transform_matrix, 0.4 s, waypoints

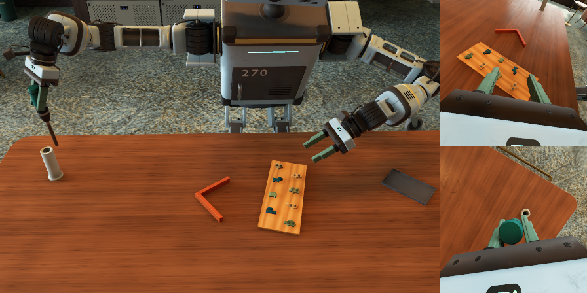R 410 -710 308, 27 -29 -92, -73 -69 0, 33. L 433 107 131, 15 -83 -53, -98 -18 0, 60. Base. Camera 1349 -199 893, -78 1 -63, 2 100 0
right matrix: 0.631 -0.726 0.273 0.410 -0.664 -0.688 -0.293 -0.710 0.400 0.004 -0.916 0.308; gripper: 0.033
left matrix: 0.092 -0.984 0.150 0.433 -0.522 -0.176 -0.835 0.107 0.848 -0.001 -0.530 0.131; gripper: 0.060
base: 0.000 0.000 0.000

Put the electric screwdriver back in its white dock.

right matrix: 0.584 -0.766 0.269 0.398 -0.696 -0.643 -0.321 -0.749 0.419 0.001 -0.908 0.307; gripper: 0.000
left matrix: 0.092 -0.985 0.149 0.433 -0.520 -0.175 -0.836 0.107 0.849 0.000 -0.529 0.131
